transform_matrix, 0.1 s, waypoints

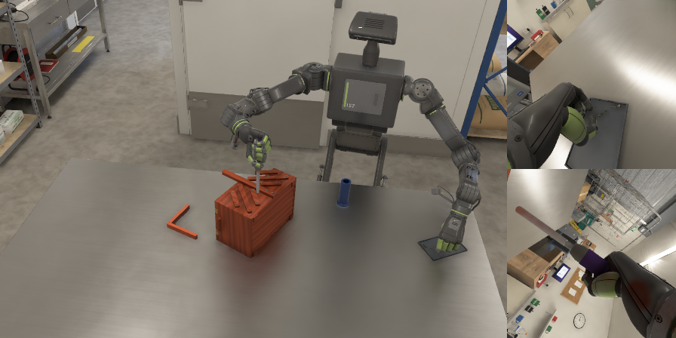R 764 -270 1167, 98 17 -11, -18 98 -9, 0, tips 35 63 103, 20 37 69, 6 36 68, -9 33 64, -22 38 54. L 560 359 778, -1 -11 -99, -98 21 -1, 1, tips 17 -35 107, 18 -59 108, 6 -44 74, -10 -40 66, -21 -39 59. Base. Camera 1984 52 2090, -77 -21 -60, -27 96 1
right matrix: -0.095 -0.179 0.979 0.764 -0.108 0.980 0.169 -0.270 -0.990 -0.089 -0.112 1.167; gripper: 0.000; thumb: 0.035 0.063 0.103; index: 0.020 0.037 0.069; middle: 0.006 0.036 0.068; ring: -0.009 0.033 0.064; little: -0.022 0.038 0.054
left matrix: -0.211 -0.977 -0.008 0.560 -0.972 0.210 -0.105 0.359 0.105 -0.014 -0.994 0.778; gripper: 0.001; thumb: 0.017 -0.035 0.107; index: 0.018 -0.059 0.108; middle: 0.006 -0.044 0.074; ring: -0.010 -0.040 0.066; little: -0.021 -0.039 0.059
base: 0.000 0.000 0.000

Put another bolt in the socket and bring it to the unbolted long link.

right matrix: -0.106 -0.193 0.976 0.764 -0.114 0.977 0.181 -0.270 -0.988 -0.092 -0.125 1.167; thumb: 0.034 0.066 0.102; index: 0.022 0.045 0.058; middle: 0.006 0.044 0.058; ring: -0.009 0.043 0.052
left matrix: -0.178 -0.984 0.003 0.558 -0.978 0.176 -0.109 0.355 0.107 -0.022 -0.994 0.775; index: 0.018 -0.058 0.108
base: 0.000 0.000 -0.001
